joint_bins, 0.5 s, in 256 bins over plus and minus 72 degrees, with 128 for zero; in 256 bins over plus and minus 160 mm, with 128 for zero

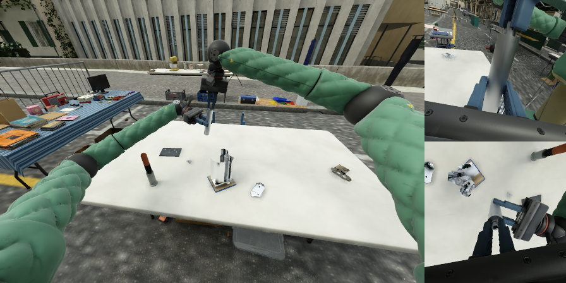R joints 99 19 -79 91 -84 93 -114, 789 112 444, 8 16 -98, -14 98 15, 12. L joints 65 42 -57 87 -33 80 -74, 798 128 346, -41 -90 -18, -91 41 -1, 29. Torso joints 659. Base. Camera 154 16 677, 82 12 -56, 14 -99 0

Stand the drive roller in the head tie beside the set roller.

128 128 128 128 128 128 128 0 128 128 128 128 128 128 128 118 128 128 128 128
